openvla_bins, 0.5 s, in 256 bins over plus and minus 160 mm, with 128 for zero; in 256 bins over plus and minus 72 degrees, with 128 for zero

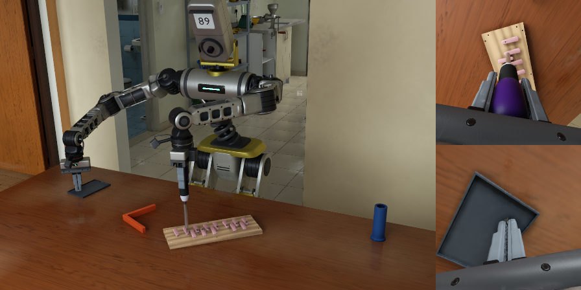R -560 171 2019, 2 94 33, -98 9 -19, 2. L -107 117 1585, 2 94 33, 20 -33 92, 34. Base. Camera 829, -2 -94 -33

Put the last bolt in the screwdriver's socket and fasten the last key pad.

128 128 128 128 128 128 8 129 130 129 128 128 128 56 128 128 128
